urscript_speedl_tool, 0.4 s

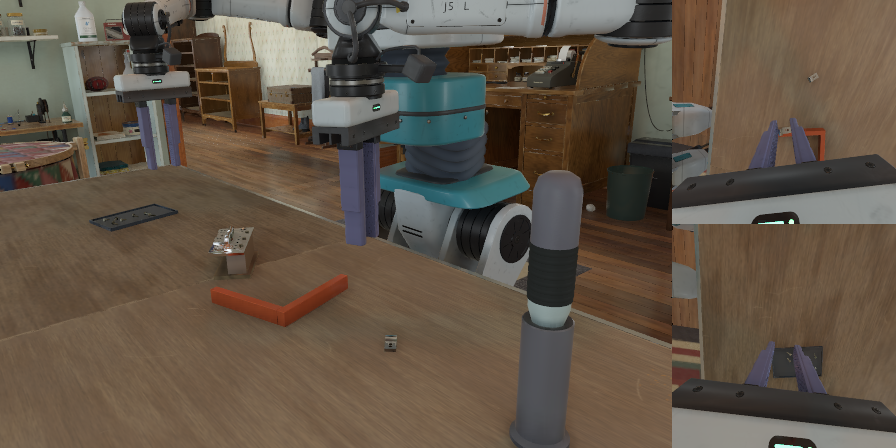R -345 201 1080, 0 100 0, -81 0 -59, 35. L 23 222 664, 0 100 0, -52 0 -86, 23. Base. Camera 323, -1 30 95, 100 5 0

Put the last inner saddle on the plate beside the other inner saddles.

speedl(in_tool([0.000, 0.000, 0.000, 0.00, 0.00, 0.00]), a=5) # right
rq_move(186) # right
speedl(in_tool([-0.236, 0.016, 0.006, 0.00, 0.01, 0.97]), a=5) # left
rq_move(255) # left
set_base([0.000, 0.000, 0.000])
